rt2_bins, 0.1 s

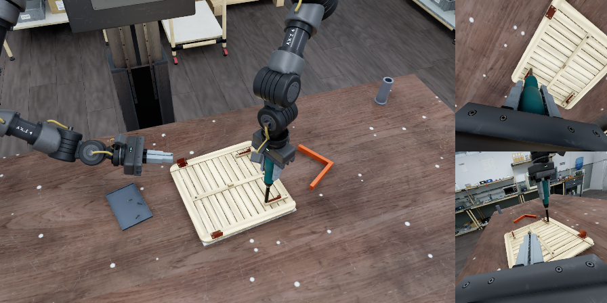R 428 -2 153, 25 95 -17, 97 -26 0, 2. L 582 248 176, 0 0 -100, -92 -39 0, 34. Base. Camera 1189 -86 1007, -63 22 -74, 32 95 1

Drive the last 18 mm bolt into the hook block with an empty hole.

0 128 128 128 128 128 128 249 128 128 128 128 128 128 254 128 128 128
